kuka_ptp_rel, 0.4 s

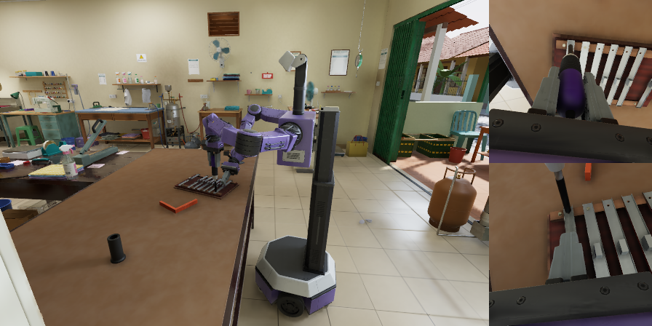R joints 104 0 49 99 139 -13 -28, 415 202 55, 13 84 -53, 99 -15 0, 0. L joints 111 73 78 120 -43 -114 -19, 426 285 184, 0 -2 -100, 97 -23 1, 30. Torso joints 678. Base. Camera -65 1325 581, 29 -90 -33, -95 -30 0

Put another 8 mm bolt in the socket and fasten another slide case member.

R: PTP_REL {A1 0.07, A2 -0.13, A3 -0.12, A4 0.10, A5 0.19, A6 -0.22, A7 0.05}
L: PTP_REL {A1 -0.64, A2 -0.06, A3 -0.26, A4 -0.10, A5 -1.06, A6 0.92, A7 -0.60}
L: GRIP(0.0)
